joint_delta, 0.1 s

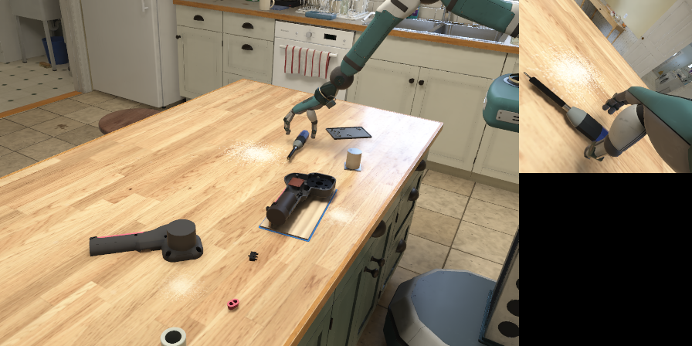R joints -9 62 88 -7 -1, 687 118 48, 0 -1 -100, 98 18 0, 74, tips 15 4 125, 24 92 125, 7 94 126. Torso joints 698. Base. Camera 85 1429 653, 44 -76 -47, -85 -52 4

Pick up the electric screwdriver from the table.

R495525487488490486t500505500i500493500m500493500 B500500500
